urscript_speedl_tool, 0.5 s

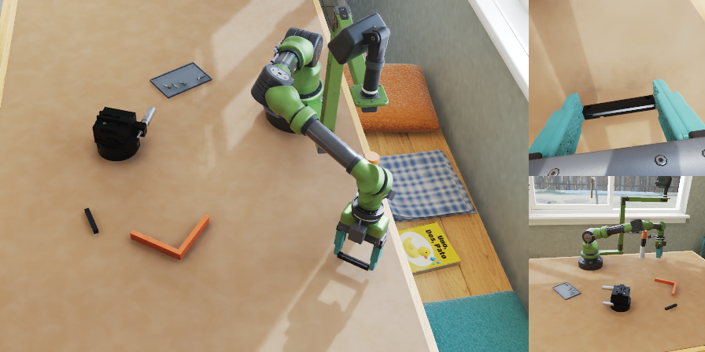R 261 1318 1096, -5 100 -8, 87 1 -49, 74. Camera 1354, 3 70 71, 100 -4 0

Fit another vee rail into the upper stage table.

speedl(in_tool([-0.058, -0.153, -0.121, 0.12, 0.44, 0.25]), a=5)
rq_move(80)
